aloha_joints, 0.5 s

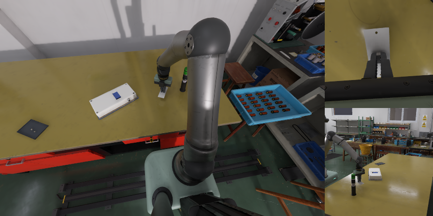R joints 4 28 12 107 -8 46 38, 531 47 64, 0 1 -100, -44 -90 0, 7. Torso joints 404. Base. Camera 2 138 643, 55 -9 -83, -16 -99 0
[0.078, 0.495, 0.216, 1.863, -0.132, 0.799, 0.660, 0.06, 0.404, 0.000, 0.000, 0.000]

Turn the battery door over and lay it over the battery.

[-0.062, 0.535, 0.316, 1.730, -0.168, 0.921, 0.564, 0.00, 0.404, 0.000, 0.000, 0.000]
